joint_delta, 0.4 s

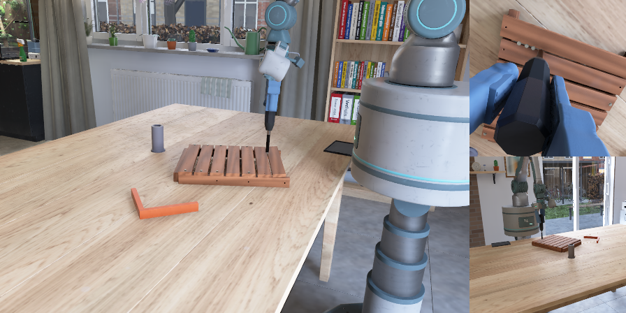R joints -6 30 135 4 13 -24, 413 43 184, 4 2 -100, -42 91 0, 29. Torso joints 285. Base. Camera 65 1122 405, 37 -87 -32, -92 -40 3

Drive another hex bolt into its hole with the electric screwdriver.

R500501502500497499471 B500500500
